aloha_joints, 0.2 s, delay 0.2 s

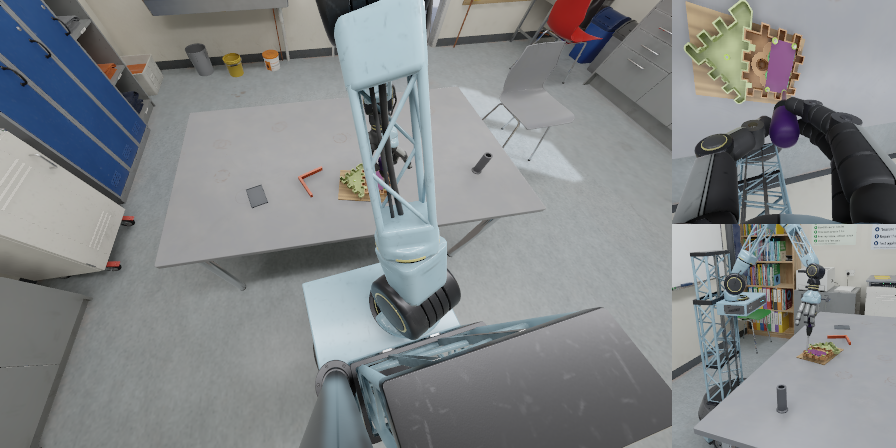R joints -19 29 -37 120 6 37 81, 573 -165 200, -8 -22 -97, -17 -96 23, 26, tips 0 -26 175, 30 10 177, 0 24 177, -30 95 176. Torso joints 503. Base. Camera 3 186 876, 47 -13 -88, -26 -96 0
[-0.335, 0.505, -0.638, 2.100, 0.099, 0.654, 1.422, 0.17, 0.000, -0.026, 0.175, 0.030, 0.010, 0.177, 0.000, 0.024, 0.177, -0.030, 0.095, 0.176, 0.503, 0.000, 0.000, 0.000]

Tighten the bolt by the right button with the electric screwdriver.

[-0.534, 0.626, -0.736, 2.048, -0.009, 0.726, 1.627, 0.08, 0.000, -0.003, 0.166, 0.030, -0.004, 0.171, 0.000, 0.003, 0.168, -0.030, 0.094, 0.176, 0.503, 0.000, 0.000, 0.000]
